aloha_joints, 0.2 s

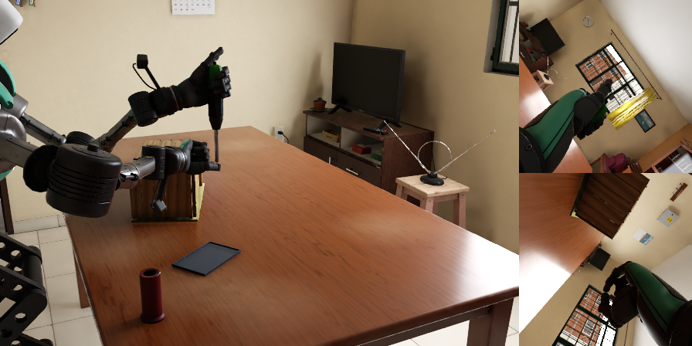R joints 81 56 -93 119 -13 -26 4, 580 -68 208, 98 0 -18, -2 100 -8, 0, tips 18 38 106, 19 55 108, 6 45 63, -10 43 56, -22 42 51. L joints 55 1 -52 99 -45 -59 152, 607 -107 431, 71 -67 22, -65 -74 -15, 0, tips 66 -95 79, 21 -36 81, 5 -28 69, -11 -29 70, -29 -44 76. Torso joints 233. Base. Camera 156 -1243 582, 39 87 -30, 91 -41 0
[0.955, 0.026, -0.910, 1.722, -0.793, -1.024, 2.652, 0.00, 0.066, -0.095, 0.079, 0.021, -0.036, 0.081, 0.005, -0.028, 0.069, -0.011, -0.029, 0.070, -0.029, -0.044, 0.076, 1.405, 0.985, -1.618, 2.073, -0.223, -0.448, 0.062, 0.00, 0.018, 0.038, 0.106, 0.019, 0.055, 0.108, 0.006, 0.045, 0.063, -0.010, 0.043, 0.056, -0.022, 0.042, 0.051, 0.233, 0.000, 0.000, 0.000]

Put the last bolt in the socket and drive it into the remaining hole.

[0.957, 0.026, -0.908, 1.726, -0.781, -1.029, 2.637, 0.00, 0.064, -0.096, 0.080, 0.021, -0.036, 0.078, 0.006, -0.030, 0.066, -0.011, -0.030, 0.066, -0.029, -0.043, 0.075, 1.405, 0.985, -1.617, 2.075, -0.224, -0.448, 0.062, 0.00, 0.018, 0.037, 0.106, 0.020, 0.057, 0.108, 0.006, 0.045, 0.065, -0.011, 0.042, 0.058, -0.022, 0.041, 0.052, 0.233, 0.000, 0.000, 0.000]
